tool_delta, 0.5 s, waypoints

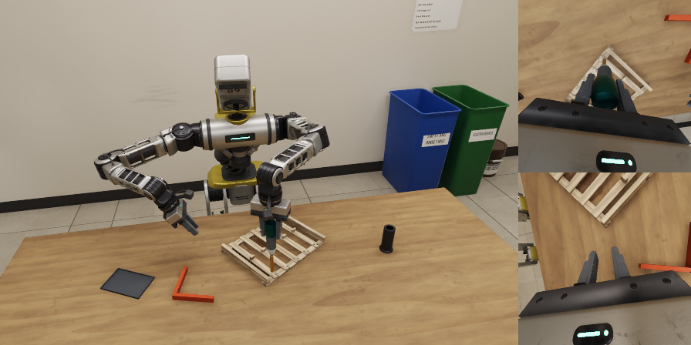R -256 817 1039, 51 86 7, 15 0 -99, 26. L 10 736 904, -1 100 0, -94 0 33, 37. Base. Camera 931, -2 50 87, 100 4 0

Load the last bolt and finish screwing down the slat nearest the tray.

R414458431501441500503 L499500504500500500490 B500500500
